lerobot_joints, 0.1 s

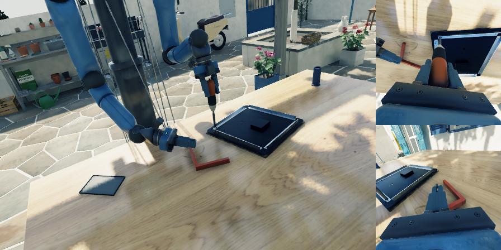R joints -17 -1 62 110 -35 57, 493 34 836, 62 75 -23, 77 -64 1, 2. L joints -1 -14 129 0 -101 0, 383 213 959, 24 0 -97, 1 100 1, 38. Torso joints 776. Base. Camera 1183 -272 1342, -80 35 -49, 47 87 -16
{"right_j1.pos": -16.6, "right_j2.pos": -1.4, "right_j3.pos": 62.0, "right_j4.pos": 110.3, "right_j5.pos": -34.9, "right_j6.pos": 56.6, "right_grip.pos": 2, "left_j1.pos": -0.8, "left_j2.pos": -14.4, "left_j3.pos": 128.7, "left_j4.pos": -0.3, "left_j5.pos": -100.7, "left_j6.pos": -0.2, "left_grip.pos": 40, "t1.pos": 775.6, "forward.pos": 0.0, "left.pos": 0.0, "turn_left.pos": 0.0}

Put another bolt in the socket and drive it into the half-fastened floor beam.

{"right_j1.pos": -16.6, "right_j2.pos": -1.5, "right_j3.pos": 62.1, "right_j4.pos": 110.4, "right_j5.pos": -34.9, "right_j6.pos": 56.6, "right_grip.pos": 5, "left_j1.pos": -0.9, "left_j2.pos": -14.9, "left_j3.pos": 129.2, "left_j4.pos": -0.7, "left_j5.pos": -100.5, "left_j6.pos": -0.1, "left_grip.pos": 31, "t1.pos": 775.7, "forward.pos": 0.0, "left.pos": 0.2, "turn_left.pos": 0.0}
